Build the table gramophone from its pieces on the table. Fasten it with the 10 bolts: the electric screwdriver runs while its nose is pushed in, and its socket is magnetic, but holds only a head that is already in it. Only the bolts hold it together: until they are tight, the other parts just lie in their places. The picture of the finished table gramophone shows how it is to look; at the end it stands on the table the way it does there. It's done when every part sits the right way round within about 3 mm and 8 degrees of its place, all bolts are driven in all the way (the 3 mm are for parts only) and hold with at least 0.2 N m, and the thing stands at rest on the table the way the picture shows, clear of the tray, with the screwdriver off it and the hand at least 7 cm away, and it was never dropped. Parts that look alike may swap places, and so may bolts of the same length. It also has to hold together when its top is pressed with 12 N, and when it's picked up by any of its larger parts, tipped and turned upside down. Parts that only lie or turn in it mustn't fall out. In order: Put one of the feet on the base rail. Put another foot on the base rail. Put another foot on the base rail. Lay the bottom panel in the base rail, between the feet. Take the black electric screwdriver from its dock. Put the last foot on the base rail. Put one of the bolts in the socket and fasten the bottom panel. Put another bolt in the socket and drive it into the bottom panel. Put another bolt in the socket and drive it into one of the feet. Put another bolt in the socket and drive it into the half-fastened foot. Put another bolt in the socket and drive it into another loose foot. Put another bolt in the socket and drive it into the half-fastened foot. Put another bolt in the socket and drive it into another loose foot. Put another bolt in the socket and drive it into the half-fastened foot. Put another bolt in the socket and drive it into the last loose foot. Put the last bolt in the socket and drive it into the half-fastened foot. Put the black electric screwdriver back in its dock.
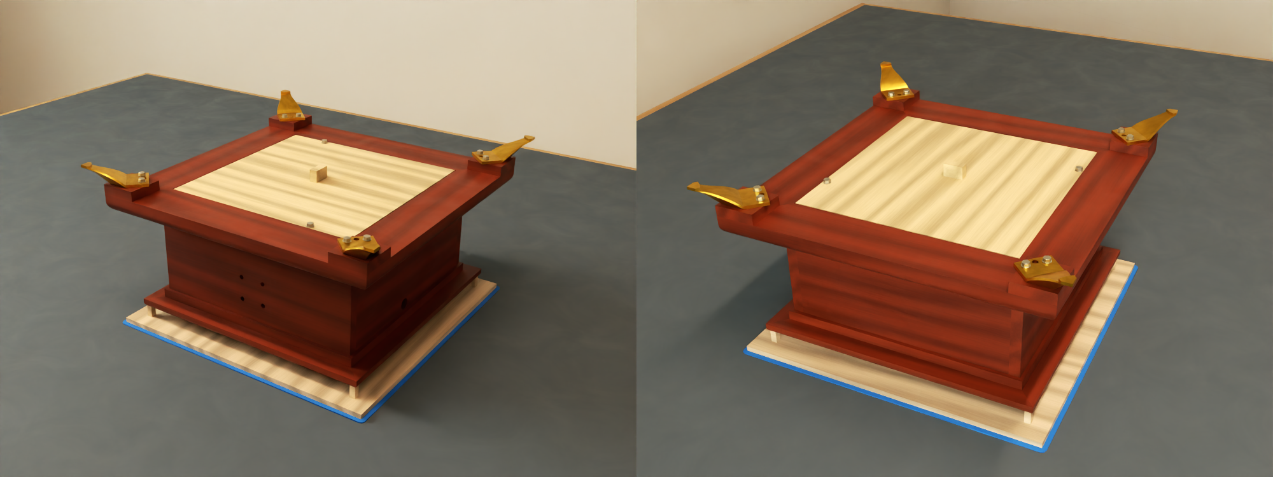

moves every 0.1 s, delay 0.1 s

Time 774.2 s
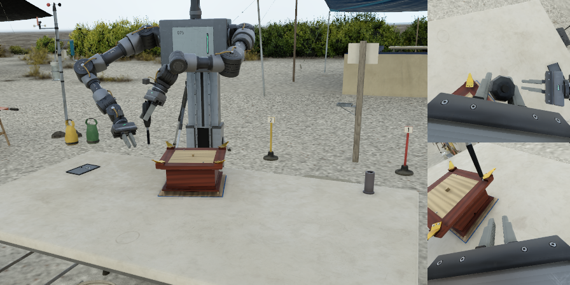C514 R399627730544563436418499443017e331542808 L424590700449582473453500588031e522533730

R455521532512499509500 L527507473500515501500
R454521531513499509500 L521507479500512501500
R453520531513500509500 L515509486499508500500
R455519531513500510500 L509509491499505500500
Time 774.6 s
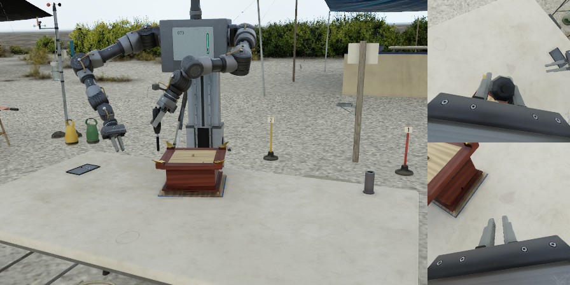C514 R381635742536578448418499442017e327537814 L434594689444581483471500596031e527532729

R454520532512499510500e494488506 L505510495
R452519531512499510500 L502509498
R453518532513499509500 L501507500
R453517533513500509500 L500504500
